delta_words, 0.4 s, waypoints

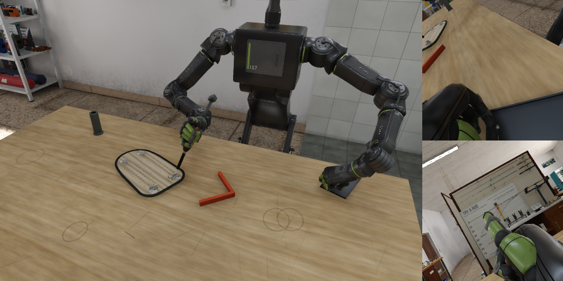R -33 512 802, 40 13 -91, -81 -42 -42, 0, tips 65 95 80, 22 32 66, 6 29 60, -11 26 58, -29 44 73. L 436 722 807, 6 99 13, 91 0 -42, 0, tips 18 -40 105, 19 -54 107, 7 -45 63, -10 -42 56, -22 -42 51. Base. Camera 728, 0 54 84, 100 0 0

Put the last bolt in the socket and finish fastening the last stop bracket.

R up 1 away 1 tipaway 0t499499502i500501497m499504500r499503497l500501499 L right 1 up 17 tipaway 0 open 1t500498500i500503498m500500502r500500503l501501502 B500500500
